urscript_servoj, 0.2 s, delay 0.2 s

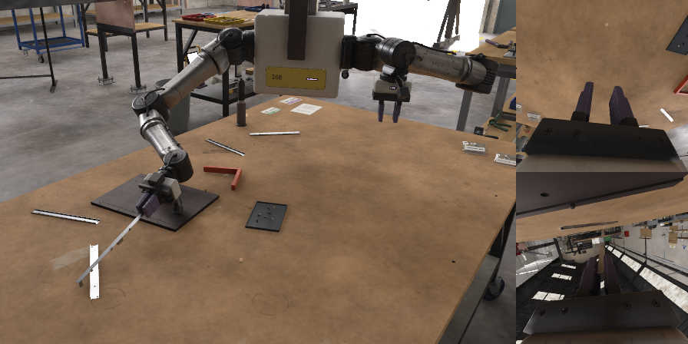R joints 52 41 -70 83 -10 -54 -92, 704 -321 80, 91 -25 -33, 26 97 0, 10. L joints 85 61 -69 121 96 -105 60, 430 290 292, 0 0 -100, 0 -100 0, 29. Torso joints 288. Base. Camera 1714 147 705, -89 -15 -43, -17 98 2
servoj([0.9044, 0.7189, -1.2263, 1.4514, -0.1686, -0.9341, -1.6097]) # right
rq_move(228) # right
servoj([1.4798, 1.0624, -1.2112, 2.1089, 1.6806, -1.8363, 1.0527]) # left
rq_move(177) # left
set_torso([0.288])
set_base([0.000, 0.000, 0.0000])

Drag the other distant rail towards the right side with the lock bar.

servoj([0.8743, 0.7327, -1.2428, 1.5734, -0.1933, -1.0010, -1.6026]) # right
rq_move(255) # right
servoj([1.4805, 1.0625, -1.2105, 2.1084, 1.6814, -1.8368, 1.0523]) # left
set_base([0.000, 0.000, 0.0004])
